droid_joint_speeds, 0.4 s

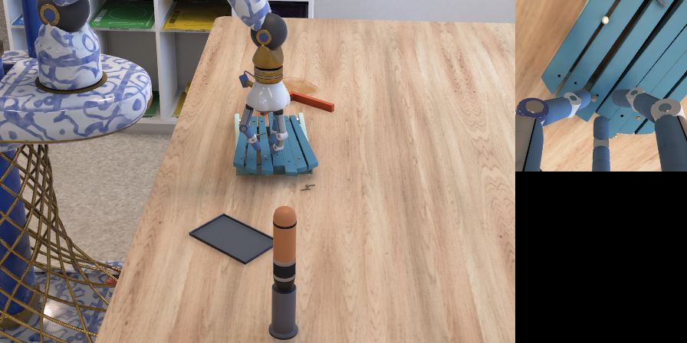R joints 17 40 2 103 -2 38 -22, 512 -124 71, 0 0 -100, 99 15 0, 28, tips 0 -22 147, 19 11 147, -19 11 147. Torso joints 521. Base. Camera 615 -1759 903, -7 87 -48, 100 8 0

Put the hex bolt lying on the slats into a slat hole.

[-0.08, -0.15, -0.03, 0.05, 0.04, 0.10, 0.16, 0.80, 0.000, 0.000, 0.000, 0.000, 0.000, 0.000, 0.000, 0.000, 0.000, 0.000, 0.000, 0.000, 0.000]
